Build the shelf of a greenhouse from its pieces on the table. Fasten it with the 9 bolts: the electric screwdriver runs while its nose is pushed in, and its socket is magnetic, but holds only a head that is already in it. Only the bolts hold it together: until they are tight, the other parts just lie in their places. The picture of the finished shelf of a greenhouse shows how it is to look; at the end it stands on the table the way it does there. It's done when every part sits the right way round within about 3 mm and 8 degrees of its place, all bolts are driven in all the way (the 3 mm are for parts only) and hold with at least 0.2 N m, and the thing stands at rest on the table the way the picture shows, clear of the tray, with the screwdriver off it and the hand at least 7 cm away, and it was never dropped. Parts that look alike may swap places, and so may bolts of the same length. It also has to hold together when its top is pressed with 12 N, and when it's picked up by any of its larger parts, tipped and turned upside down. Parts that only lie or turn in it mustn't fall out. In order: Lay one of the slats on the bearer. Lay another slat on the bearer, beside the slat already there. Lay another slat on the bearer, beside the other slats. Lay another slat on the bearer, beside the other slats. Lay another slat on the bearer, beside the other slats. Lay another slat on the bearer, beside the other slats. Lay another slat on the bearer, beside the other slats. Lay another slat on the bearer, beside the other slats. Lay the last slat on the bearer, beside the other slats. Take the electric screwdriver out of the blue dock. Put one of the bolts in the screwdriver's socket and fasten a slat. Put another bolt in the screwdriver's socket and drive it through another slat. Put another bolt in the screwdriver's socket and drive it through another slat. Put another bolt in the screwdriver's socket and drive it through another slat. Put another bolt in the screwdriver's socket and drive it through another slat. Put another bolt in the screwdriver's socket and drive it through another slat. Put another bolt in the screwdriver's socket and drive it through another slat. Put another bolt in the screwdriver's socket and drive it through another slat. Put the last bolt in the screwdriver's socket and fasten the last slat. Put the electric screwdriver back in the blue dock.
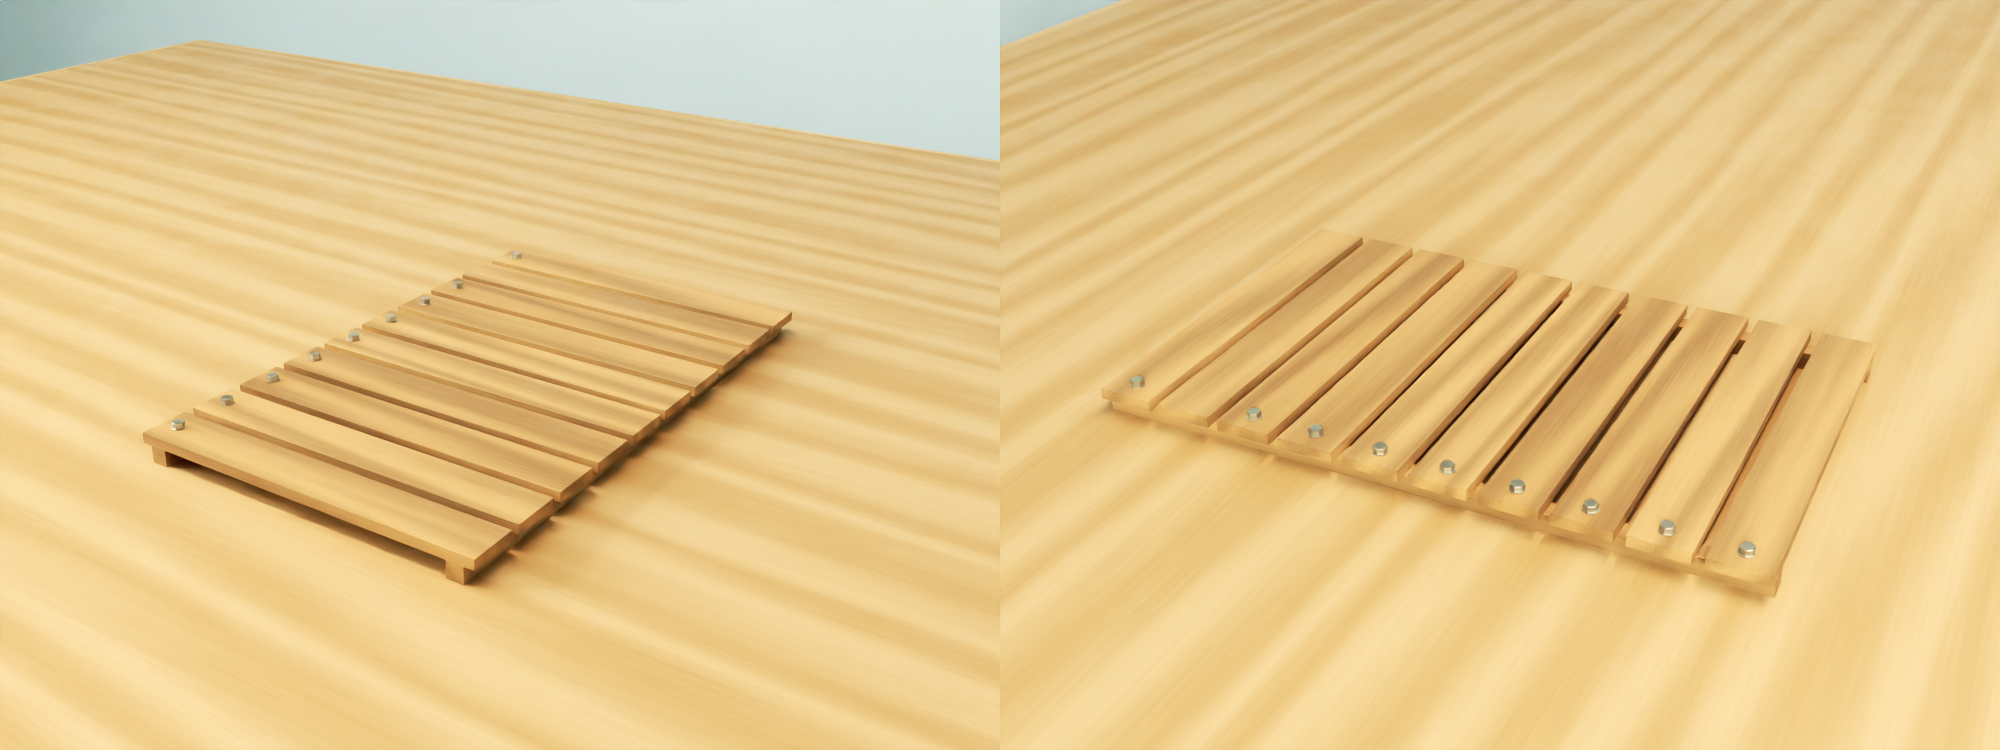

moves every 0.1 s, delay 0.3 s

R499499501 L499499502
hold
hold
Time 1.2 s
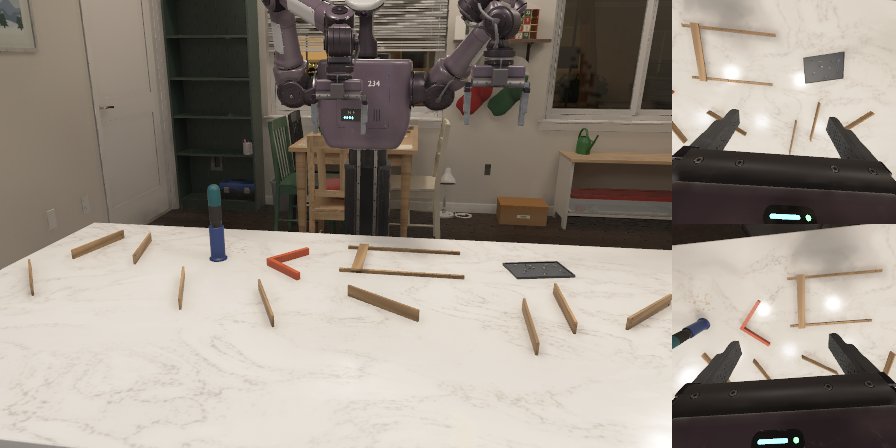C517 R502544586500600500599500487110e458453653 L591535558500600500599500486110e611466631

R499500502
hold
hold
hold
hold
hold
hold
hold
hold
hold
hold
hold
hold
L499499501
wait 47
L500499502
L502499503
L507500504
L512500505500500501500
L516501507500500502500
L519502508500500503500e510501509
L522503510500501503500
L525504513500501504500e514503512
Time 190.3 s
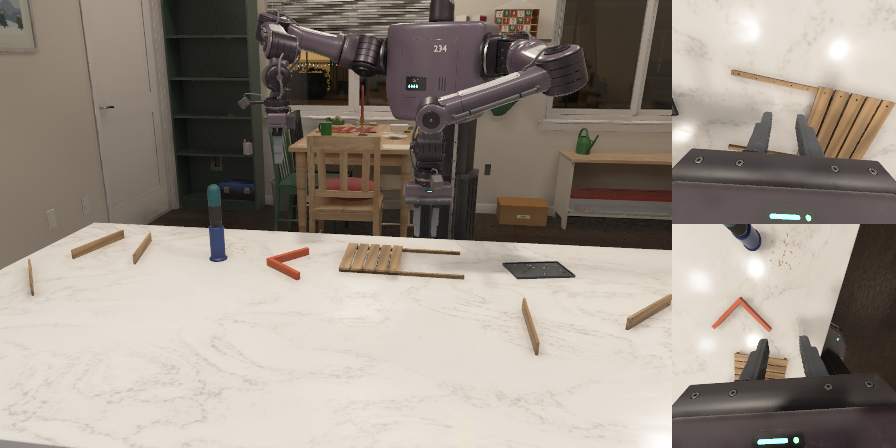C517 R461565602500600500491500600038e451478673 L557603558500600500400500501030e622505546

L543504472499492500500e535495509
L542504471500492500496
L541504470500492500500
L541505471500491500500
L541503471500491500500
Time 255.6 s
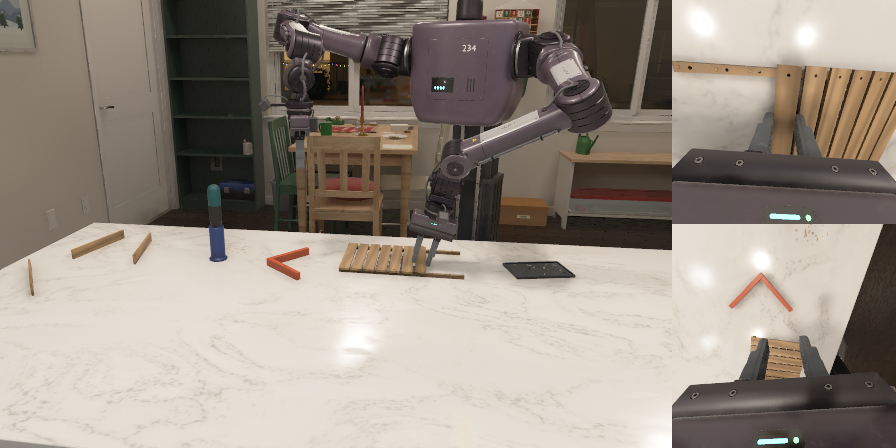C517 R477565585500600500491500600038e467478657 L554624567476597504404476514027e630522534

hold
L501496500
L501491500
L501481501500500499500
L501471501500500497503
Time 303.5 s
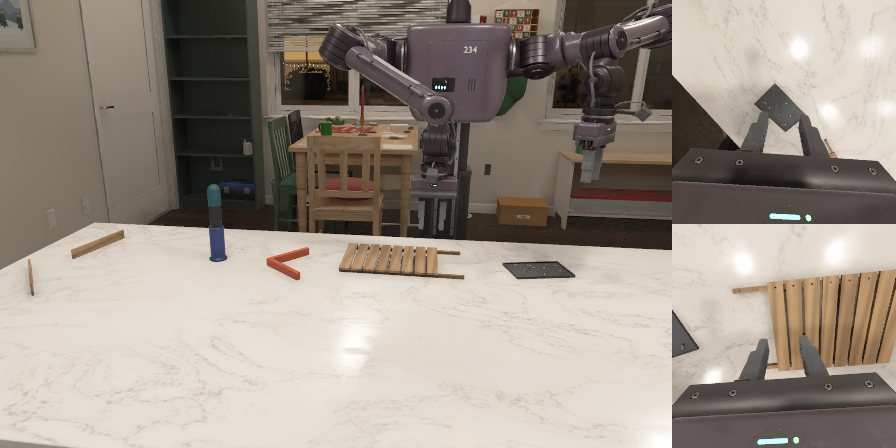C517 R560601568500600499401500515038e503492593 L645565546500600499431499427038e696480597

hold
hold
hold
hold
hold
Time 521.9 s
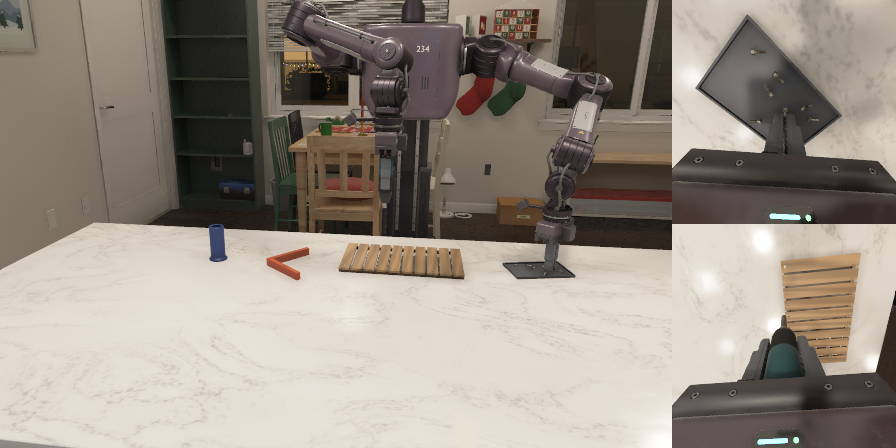C517 R529571554500600500514500599033e479477604 L635625561500600500572500569002e669520617

L475481501500549500500
L475485501500551500500
L476491502500551500500
L476494501500551500500
L476496500501551498500e484499482
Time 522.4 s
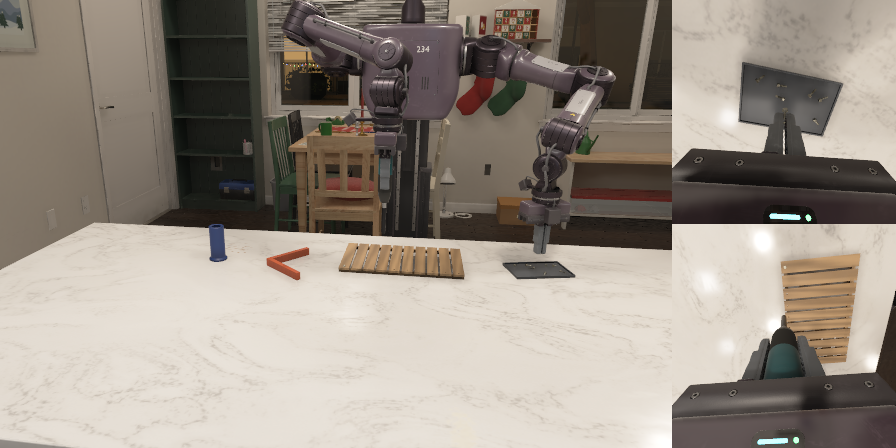C517 R529571554500600500514500599033e479478604 L626614561500600500599500510002e669516614

L476498501501551496500
L477499500502551494500e475498476
L478500500502550491500e468487470
L480499499501549488500e462478467
L481498499500549486500e460481471
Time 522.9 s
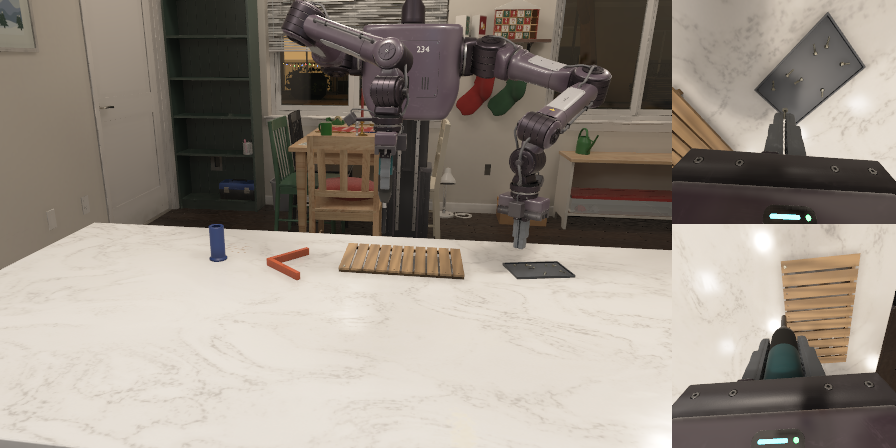C517 R529571554500600500514500599033e479477604 L613611561503600500564499423002e662516606

L480498498498549485500
L479498497496549486500
L477498497493549488500e476494489
L475498496491548489500
L473498495489549491500
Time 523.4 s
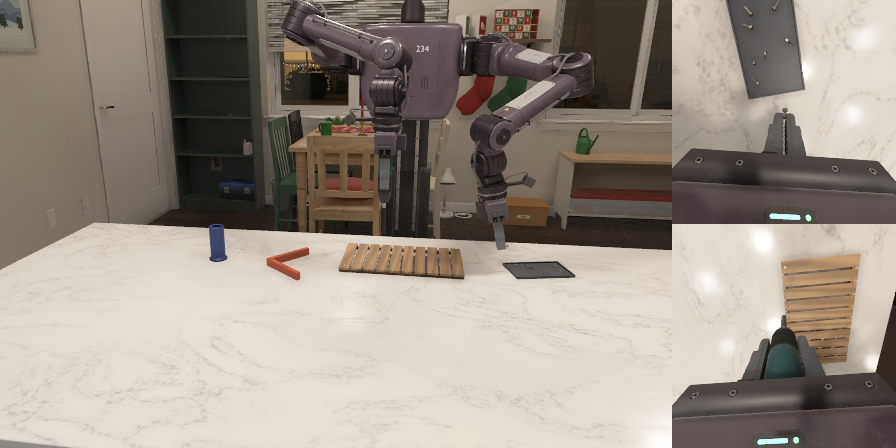C517 R529571554500600500514500599033e479477604 L601611559523597491474497403002e644508591

L472498495488549494500
L473497496488545497500
L475497498488540499500
L477497499489537501500
L477497500490536503500e513484505
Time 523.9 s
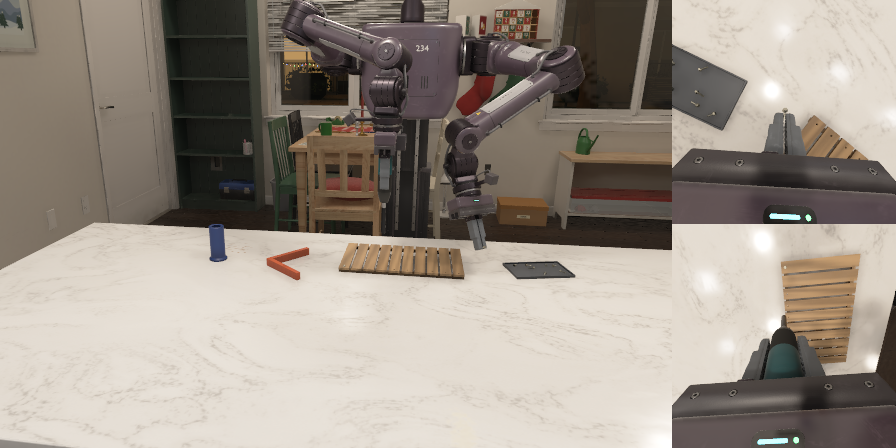C517 R529571554500600500514500599033e479477604 L588610556516587454407498464002e637504588

L477496501491535504500e519497509
Re503500499 L476496502491535505500
L474495502491539508500e530519517
L472495504490544510500e530525519
Re503502498 L469496506489543513500e520530516
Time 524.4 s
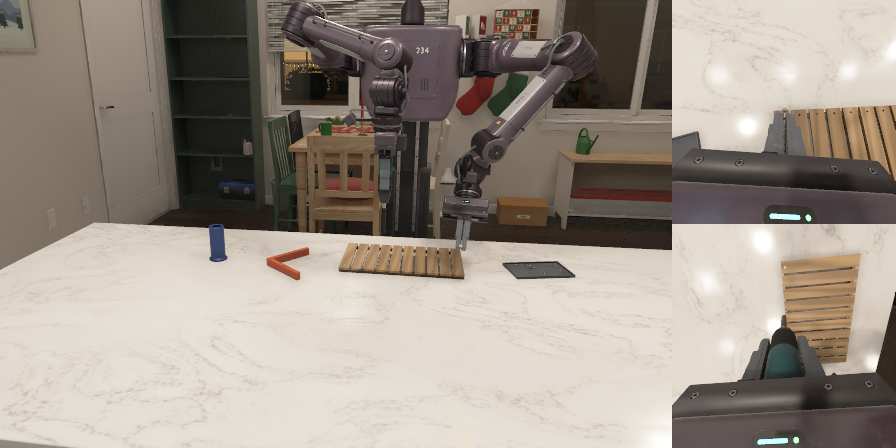C517 R529571554500600500514500599033e479479604 L576610555481577439404498528002e644497591

L464493505489539516500e506532510
R498499501 L459494503489529520500e494542506
L454496502490517524500e484554507
L453498501491507525500
L456500500492502524500
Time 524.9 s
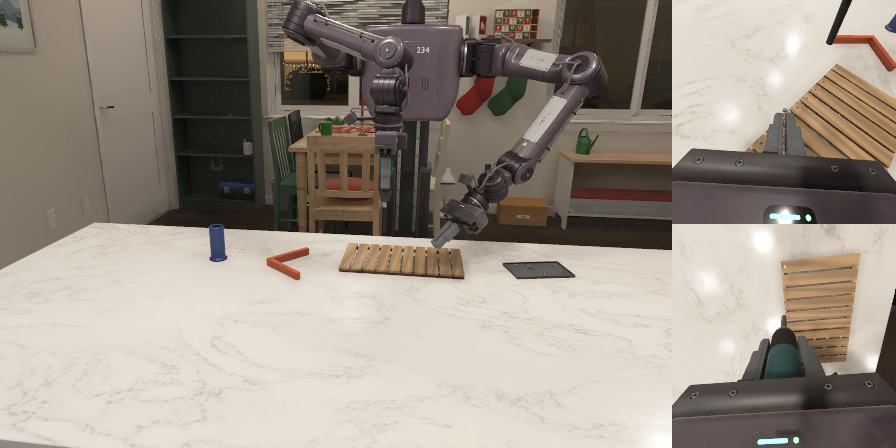C517 R529571554500600500514500599033e479477604 L561608556430559461450498587002e655510598

L461501499495500519500
L469501497497499512500
L480501497499499506500
L489500498
L495500499
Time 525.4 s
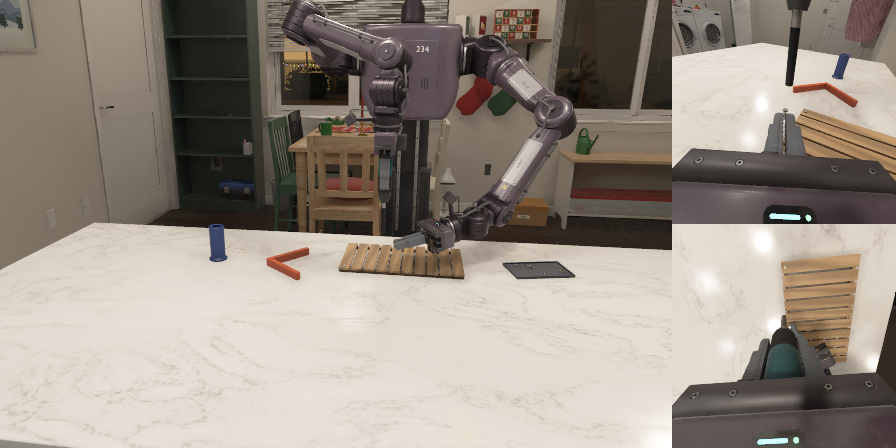C517 R529571554500600500514500599033e479477604 L534608555405516472472500596002e640537601

hold
hold
hold
hold
hold
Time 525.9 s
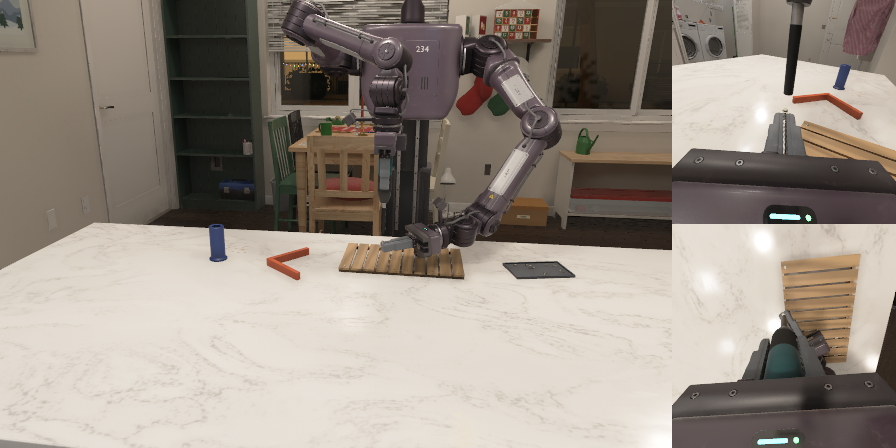C517 R529571554500600500514500599033e479477604 L528609554405511471471500596002e634542602

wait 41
R499502501
R500504501
R500505501
R500504501
R500504501
R500503501 L500498502
hold
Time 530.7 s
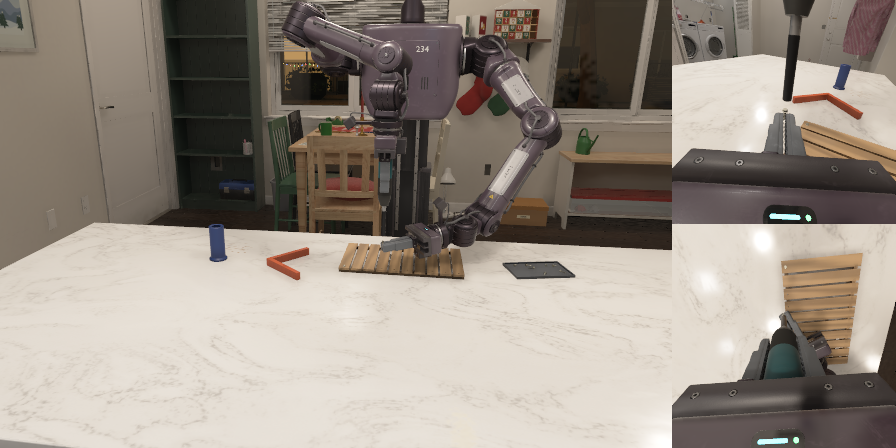C517 R529573554500600500514500599033e479478604 L528609553405511471471500596002e634542602

R499500501
hold
R499500502
hold
R500500502
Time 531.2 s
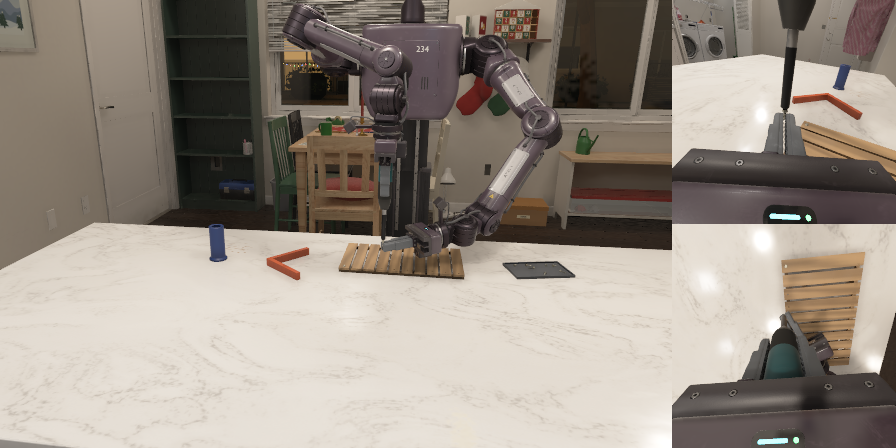C517 R529575554500600500514500599033e480479603 L528608554405511471471500596002e635542602

R500500501
hold
hold
hold
hold
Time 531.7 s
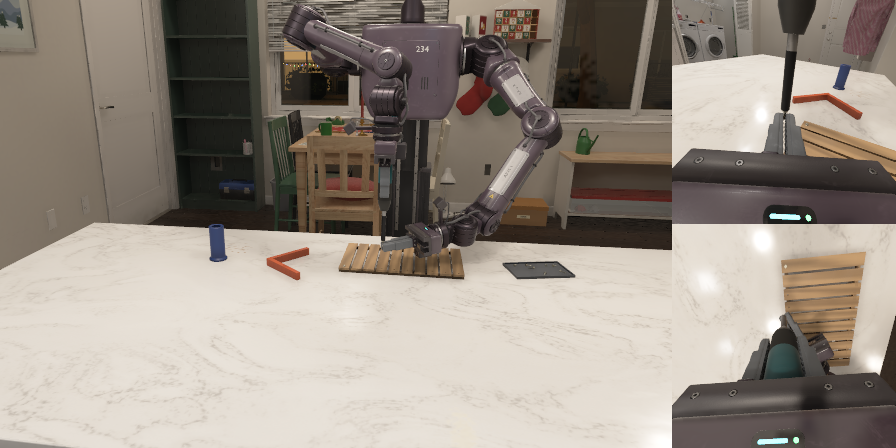C517 R529576554500600500514500599033e480480603 L528608554405511471471500596002e634542602

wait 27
R500500501
R500501501
R499501501
R499502501
R499503501 L499498501499501501500
R499503501 L499497501
R500503502
R500503502
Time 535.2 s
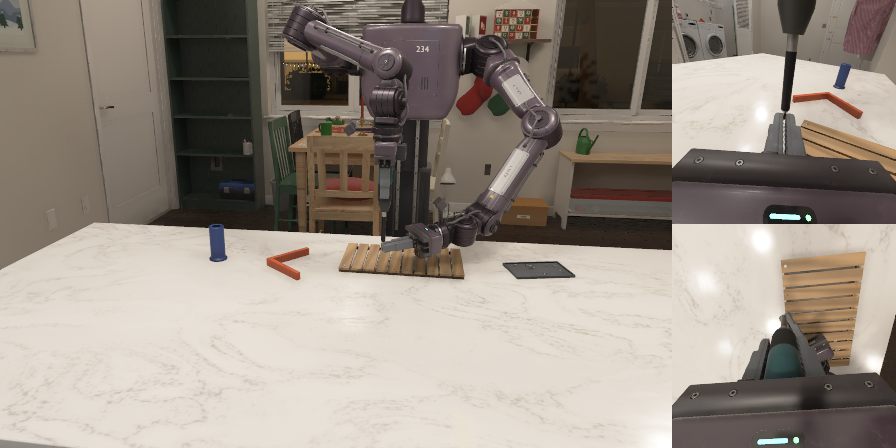C517 R529577553500600501514499599033e480480603 L529609554405512471471499596002e634542602

R500504502
R499505502
L499496501500500501508
R499503501
R500501502 L500497501
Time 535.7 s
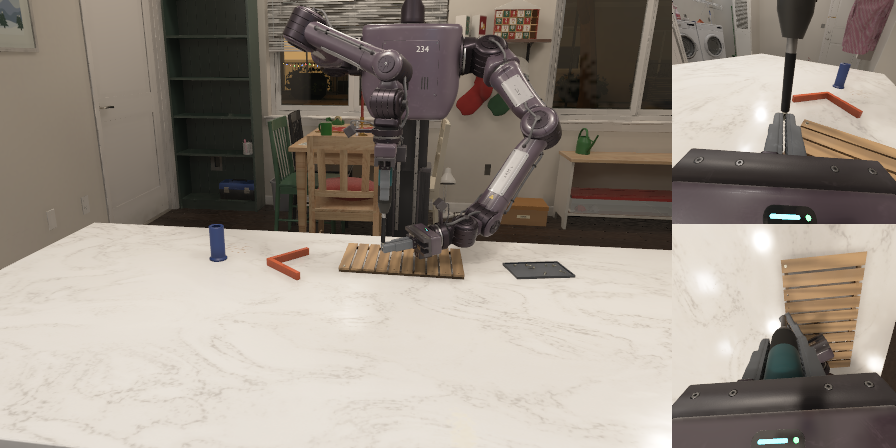C517 R529578554500600500514500599033e480481603 L528609554405511472472500596003e634542602

R500498502 L500497501499500501508
R500497502
R500497502
hold
hold
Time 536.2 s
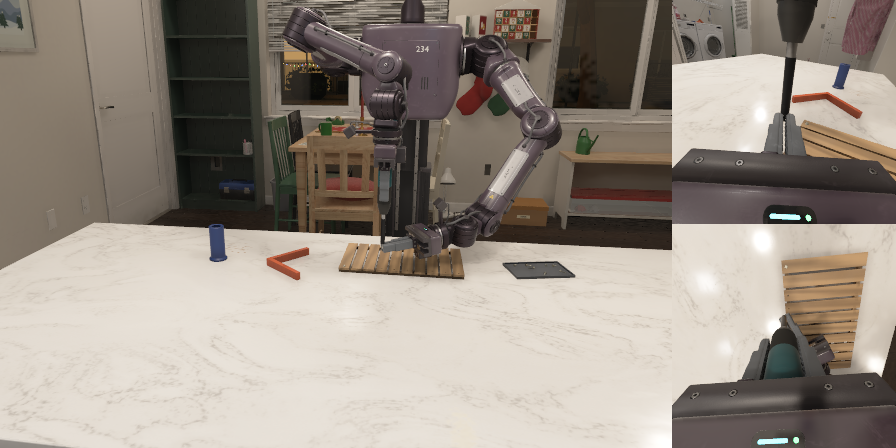C517 R529578553500600500514500599033e480481603 L528609554405511472472500596003e634542602

hold
hold
hold
hold
hold
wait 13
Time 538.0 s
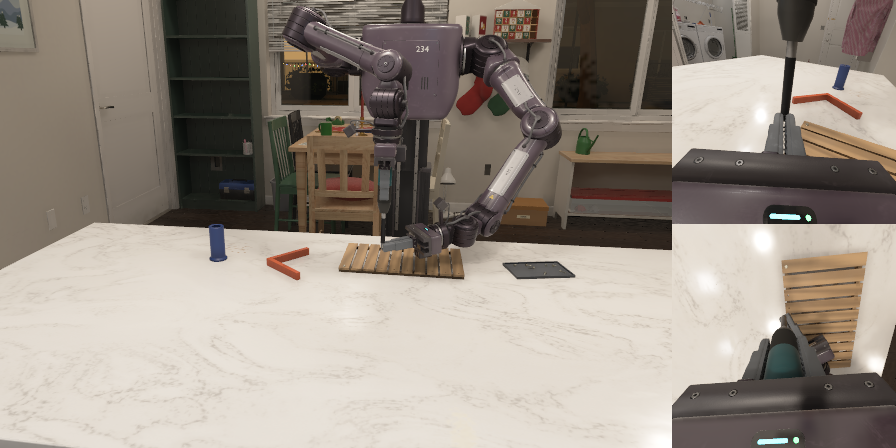C517 R529577553500600500514500599033e480481603 L528609553405510472472500596002e634542602

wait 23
L499499502500500500514
L499499502500500500510
hold
L500499501
hold
R499497501 L504499502
R499496501 L510498504
R500494501 L514499506501499496500
R500493501 L516502509502498491500
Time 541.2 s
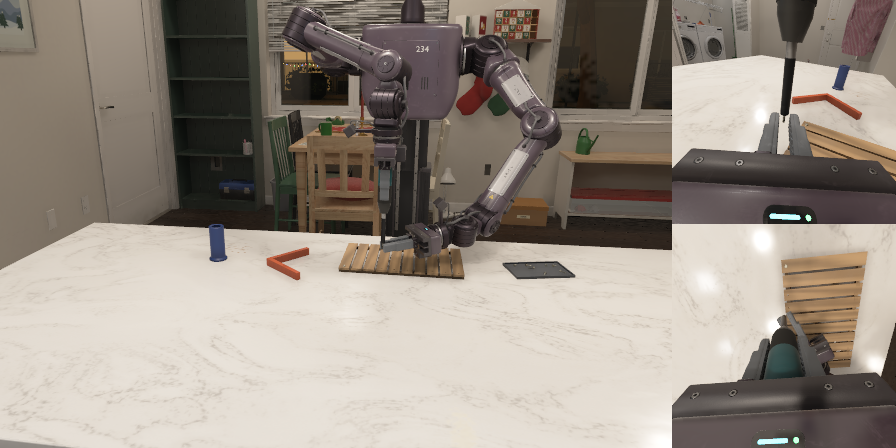C517 R529578554500600500514500599033e480481603 L528608554405510472472500596012e634542602

R499493502 L512508510504498484500
R498495503 L505514511507497477500
R495500504 L501517511509496474500
R491506506 L502518511509496473500
R489511508 L503516509507497478500
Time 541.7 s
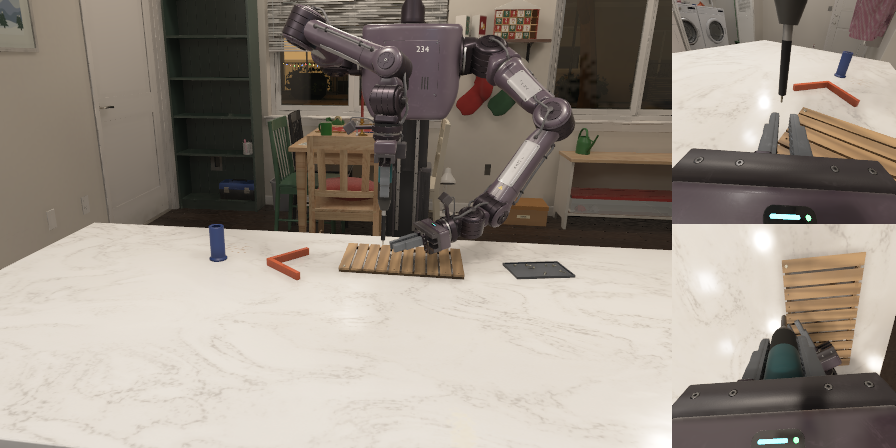C517 R529575553500600500514500599033e479480603 L535610557408524470469500595012e642535601

R490512508 L502513506504499486500
R491513507 L501511504502500493500
R491513507 L500509502
R492512506 L499507502
R495510505 L499505502
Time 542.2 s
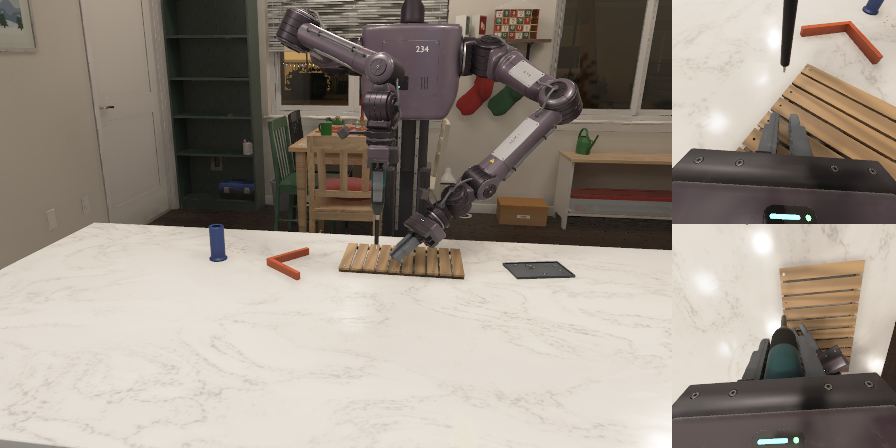C517 R525580556500600500514500599033e475482604 L536619561427562472464500593012e641524595

R497508503 L500504501
R499506501
R500503501 L502505501
hold
L502505502
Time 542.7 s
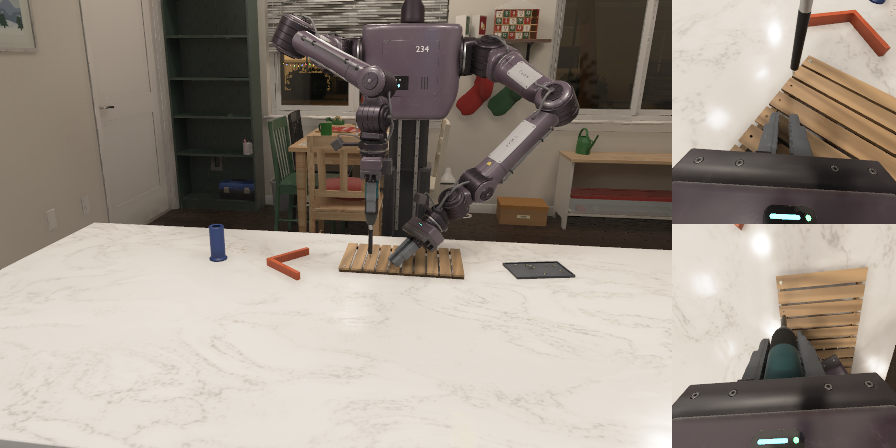C517 R522586558500600500514500599033e472485605 L536622562428563472464500593012e639526595

hold
hold
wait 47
R499502500e504500499
R498505500 Le496501498
R498506501
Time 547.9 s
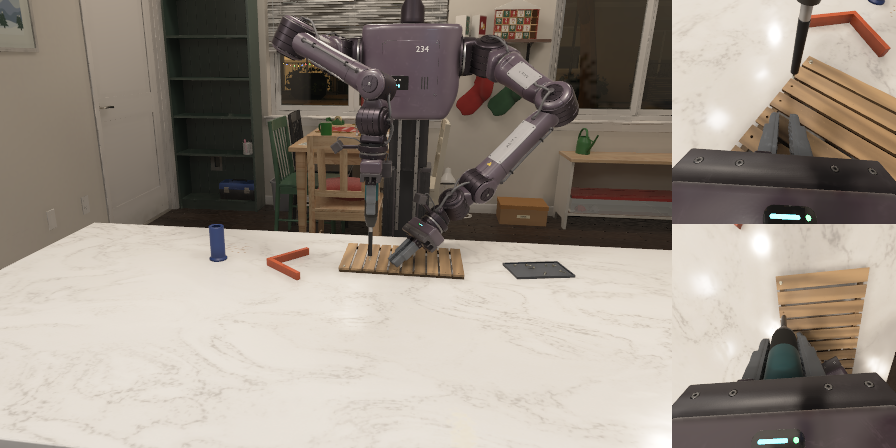C517 R522588558500600500514500599033e473486604 L536622561428563472464500593012e639526595

R498505501
R499505501
R500503501
R500502501
hold
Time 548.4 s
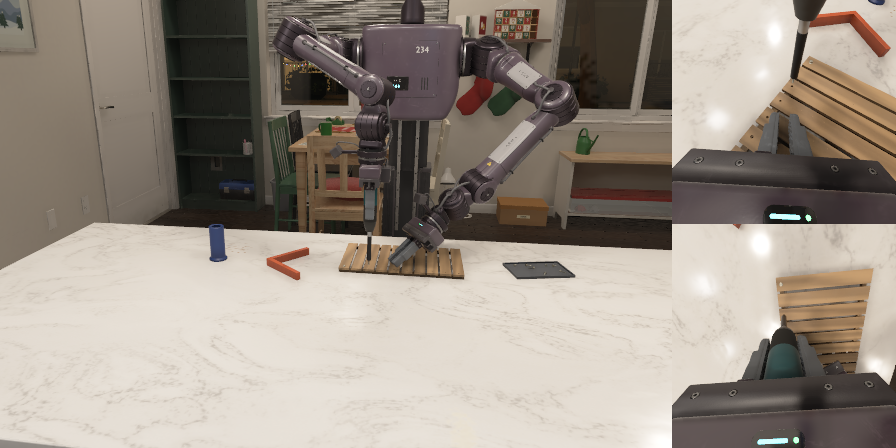C517 R521591558500600500514500599033e473487604 L536622561428563472464500593012e639526594

R500500501
R500500501
R499501501
R499501501
R500501501
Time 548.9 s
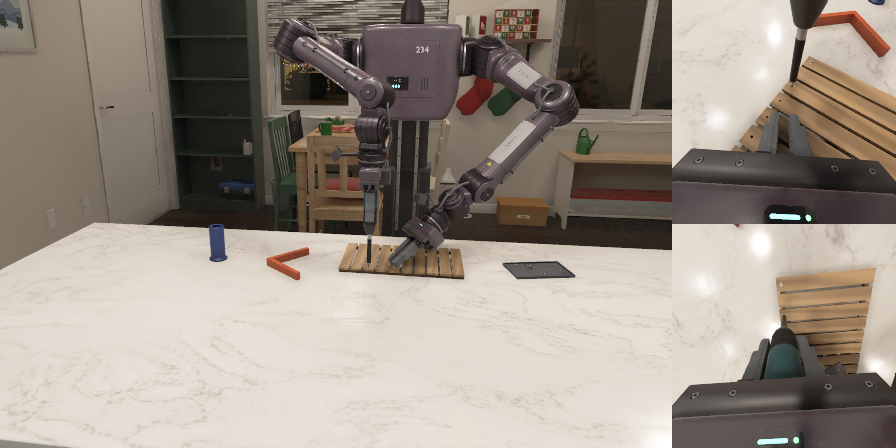C517 R521592558500600500514500599033e473488604 L536622561428563472464500593012e639526594

R500502501
hold
hold
hold
hold
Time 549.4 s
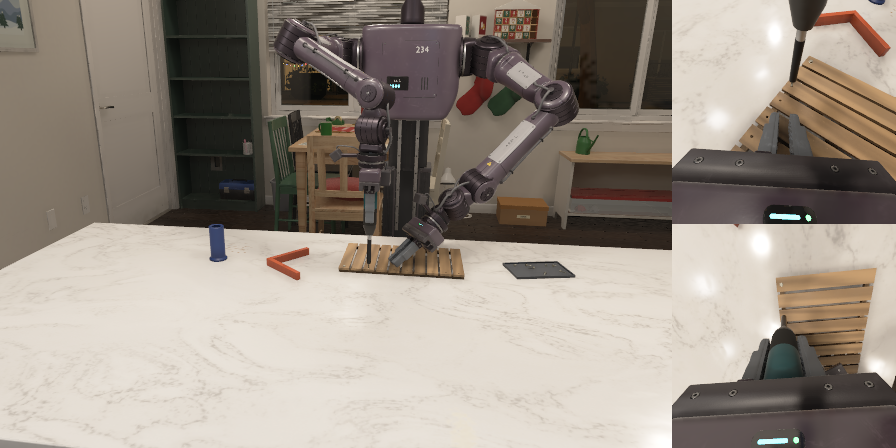C517 R521593558500600500514500599033e474488604 L536622562428563471464500593012e639526594

hold
hold
R500502501
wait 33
R500501501
R500500502
R501499502
hold
hold
R501499501
hold
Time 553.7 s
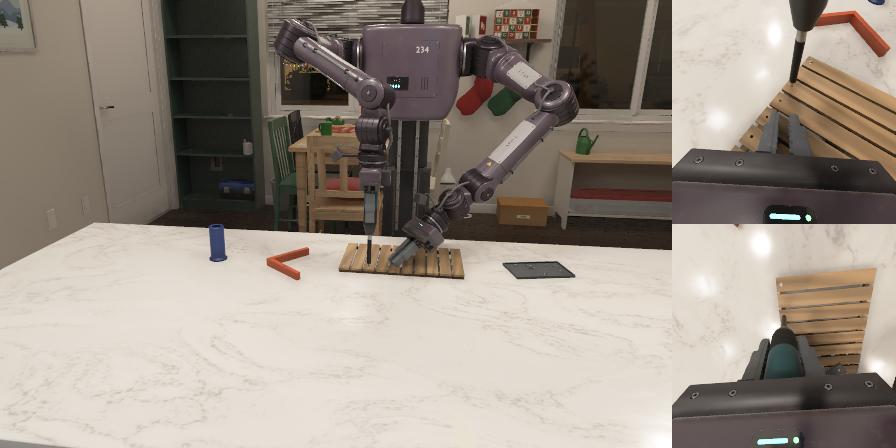C517 R521593558500600500514500599033e474488604 L536622561428563472464500593012e639526594

R502499501
R501499501
R499500501
R498500501501500499500
hold
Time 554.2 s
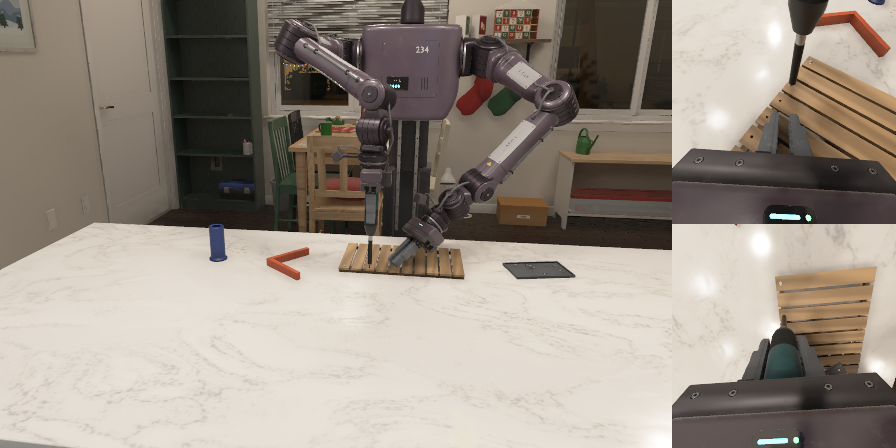C517 R522593558499600500514500599033e474488604 L536622561428563472464500593012e639526594

hold
hold
hold
hold
hold
hold
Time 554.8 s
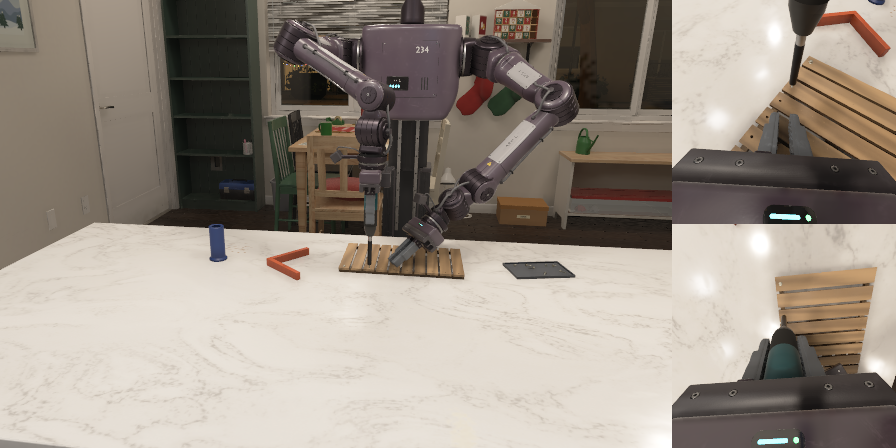C517 R521593558500600500514500599033e474489604 L536622561428563472464500593012e639526594

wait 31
R500499501
R500501501
R500503500
R500504500
R500504501
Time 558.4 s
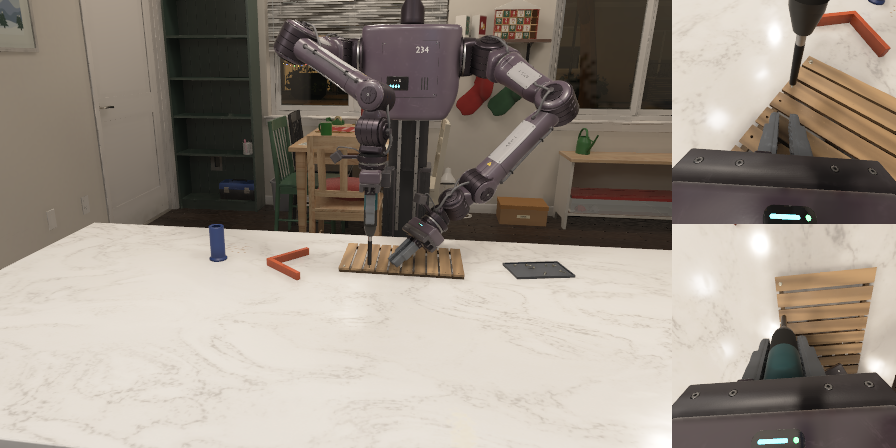C517 R521593558500600500514500599033e474489604 L536622561428563472464500593012e639526594

R500505501
R500506501
R499505502
R500505502
hold
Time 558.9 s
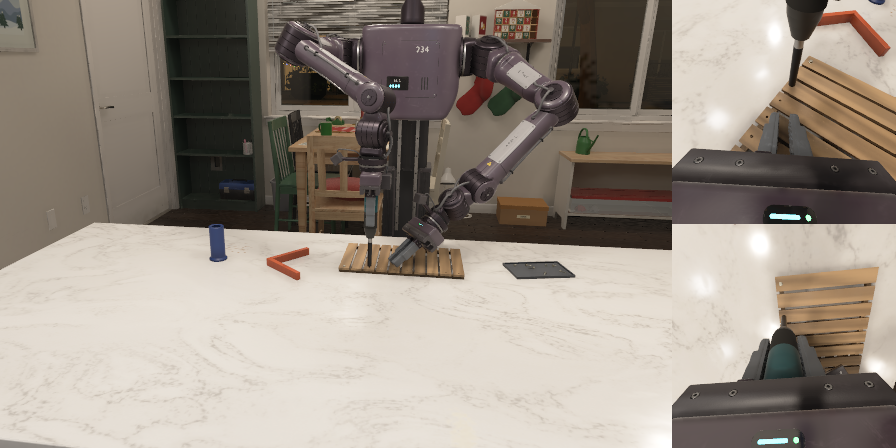C517 R521595558500600501514500599033e475490603 L536622562428563471464500593012e639526594

hold
hold
hold
hold
R500505502
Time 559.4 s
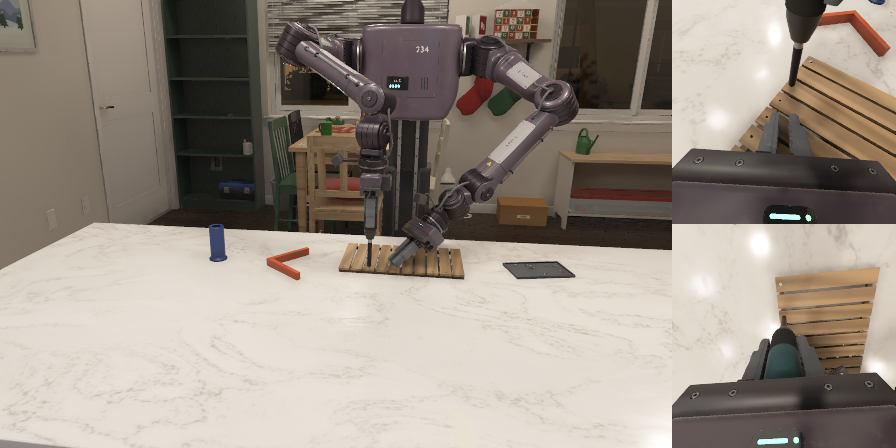C517 R521595558499600500514500599033e475490603 L536622562428563472464500593012e639526594

hold
hold
hold
hold
hold
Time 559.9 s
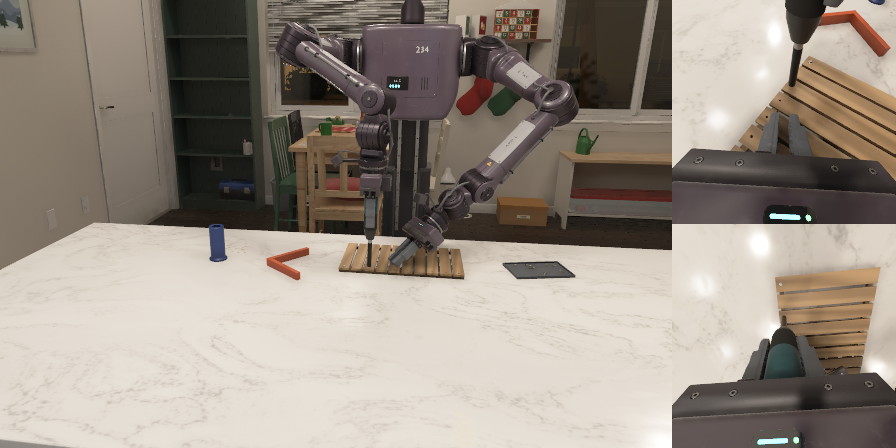C517 R521596558499600500514500599033e475490603 L536622562428563472464500593012e639526594

R500505501
hold
hold
hold
R500505501
